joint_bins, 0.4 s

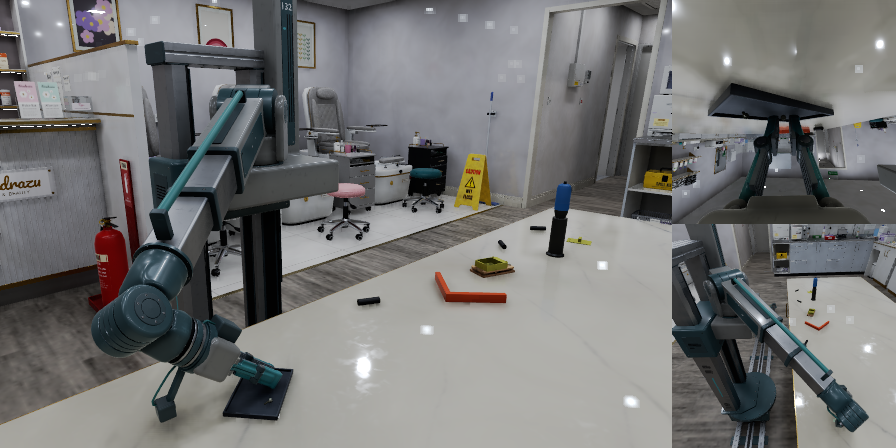R joints 46 70 115 121 38 -104 49, 527 -297 22, 10 77 -63, -99 12 0, 13. Torso joints 671. Base. Camera 1033 -630 425, -70 66 -27, 69 73 0

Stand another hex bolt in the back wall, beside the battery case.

128 128 128 128 128 128 128 0 128 128 128 128
